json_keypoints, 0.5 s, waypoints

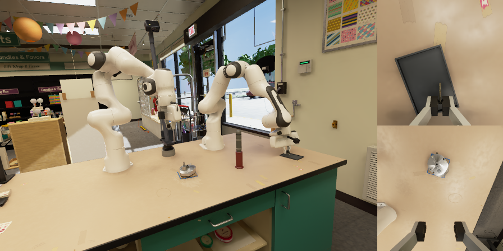R 400 -90 1051, 0 4 -100, 99 12 0, 42. L 485 641 792, 25 -4 -97, -13 -99 0, 6. Camera 1318 -375 1227, -91 38 -18, 40 91 -7
{"right": {"points": [400.7, -94.1, 1170.5, 369.6, -93.4, 1050.6, 430.8, -86.0, 1050.6]}, "left": {"points": [454.5, 645.4, 908.4, 483.4, 628.0, 792.5, 486.8, 653.9, 792.4]}}

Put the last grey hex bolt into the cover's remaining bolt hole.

{"right": {"points": [506.9, -174.1, 1168.8, 476.0, -174.0, 1048.8, 537.2, -166.8, 1048.9]}, "left": {"points": [492.0, 579.1, 1033.2, 525.1, 579.3, 917.4, 531.4, 598.0, 921.0]}}
